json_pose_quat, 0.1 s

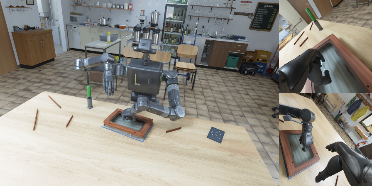R 400 -175 252, 0 0 -100, 91 42 0, 96, tips 15 -12 123, 21 106 124, 4 106 125, -13 107 122, -28 104 102. L 433 -30 43, -8 0 -100, 21 98 -1, 18, tips 16 -23 106, 17 -70 108, 6 -43 71, -10 -40 62, -22 -39 56. Base. Camera 1396 213 779, -88 -16 -45, -22 97 7
{"right": {"position": [0.400, -0.175, 0.252], "rotation": [0.001, 0.538, 0.843, 0.001], "gripper": 0.096, "thumb": [0.015, -0.012, 0.123], "index": [0.021, 0.106, 0.124], "middle": [0.004, 0.106, 0.125], "ring": [-0.013, 0.107, 0.122], "little": [-0.028, 0.104, 0.102]}, "left": {"position": [0.433, -0.030, 0.043], "rotation": [0.040, -0.107, -0.993, 0.003], "gripper": 0.018, "thumb": [0.016, -0.023, 0.106], "index": [0.017, -0.070, 0.108], "middle": [0.006, -0.043, 0.071], "ring": [-0.010, -0.040, 0.062], "little": [-0.022, -0.039, 0.056]}, "base": [0.000, 0.000, 0.000]}

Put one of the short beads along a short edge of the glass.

{"left": {"position": [0.436, -0.027, 0.061], "rotation": [0.043, -0.100, -0.994, 0.004], "thumb": [0.017, -0.024, 0.106], "middle": [0.006, -0.043, 0.074], "ring": [-0.010, -0.040, 0.064], "little": [-0.021, -0.039, 0.057]}}
